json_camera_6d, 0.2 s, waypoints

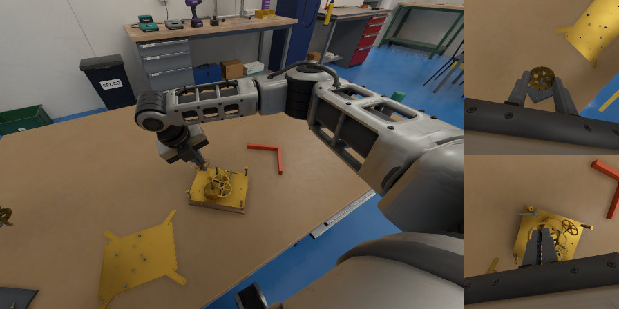R -96 16 506, 25 47 85, 88 -47 0, 4. L -429 109 306, 5 66 75, 72 49 -48, 37. Base. Head -25 45. Camera 490, 0 -71 -71
{"right": {"position": [-0.096, 0.016, 0.506], "rotation": [-0.399, -0.751, 0.527, 0.884, -0.468, 0.002], "gripper": 0.004}, "left": {"position": [-0.429, 0.109, 0.306], "rotation": [0.687, -0.572, 0.449, 0.725, 0.493, -0.481], "gripper": 0.037}, "base": [0.000, 0.000, 0.000], "head": [-0.431, 0.786]}

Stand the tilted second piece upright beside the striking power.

{"right": {"position": [-0.093, 0.017, 0.507], "rotation": [-0.269, -0.825, 0.497, 0.934, -0.349, -0.073], "gripper": 0.000}, "left": {"position": [-0.429, 0.109, 0.306], "rotation": [0.687, -0.572, 0.449, 0.725, 0.493, -0.481], "gripper": 0.028}, "base": [0.000, 0.000, 0.000], "head": [-0.429, 0.785]}
